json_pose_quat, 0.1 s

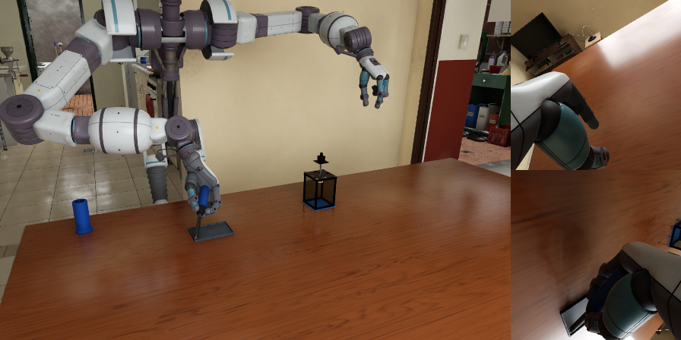R 624 -57 50, 80 -28 -53, -10 81 -58, 16, tips 20 38 153, 33 75 154, 9 74 154. L 476 648 294, 0 0 -100, -98 -18 0, 19, tips 21 -31 153, 23 -85 155, 8 -54 93. Base. Camera 1620 -302 522, -87 36 -33, 39 92 0
{"right": {"position": [0.624, -0.057, 0.050], "rotation": [0.414, -0.177, 0.857, -0.251], "gripper": 0.016, "thumb": [0.020, 0.038, 0.153], "index": [0.033, 0.075, 0.154], "middle": [0.009, 0.074, 0.154]}, "left": {"position": [0.476, 0.648, 0.294], "rotation": [0.002, -0.769, 0.639, -0.001], "gripper": 0.019, "thumb": [0.021, -0.031, 0.153], "index": [0.023, -0.085, 0.155], "middle": [0.008, -0.054, 0.093]}, "base": [0.000, 0.000, 0.000]}

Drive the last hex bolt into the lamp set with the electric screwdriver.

{"right": {"position": [0.625, -0.063, 0.050], "rotation": [0.428, -0.176, 0.857, -0.229], "gripper": 0.002, "thumb": [0.024, 0.059, 0.146], "index": [0.031, 0.060, 0.148], "middle": [0.009, 0.068, 0.152]}, "left": {"gripper": 0.018, "thumb": [0.022, -0.030, 0.153], "middle": [0.008, -0.055, 0.092]}}
